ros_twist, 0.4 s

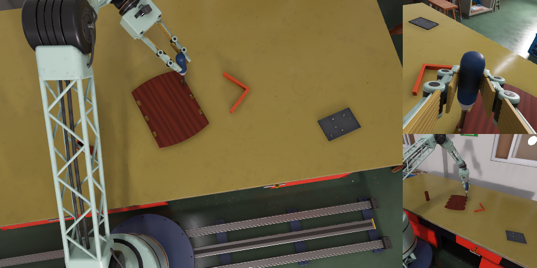R 712 -305 204, -67 -58 -47, -65 76 0, 35. Base. Camera 107 -308 1235, 30 -3 -95, -13 -99 -1

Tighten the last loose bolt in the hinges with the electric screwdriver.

twist: {linear: {x: 0.007, y: 0.025, z: -0.012}, angular: {x: 0.00, y: 0.00, z: 0.00}}
gripper: {position: 0.026}
cmd_vel: {linear: {x: 0.000, y: 0.000}, angular: {z: 0.000}}
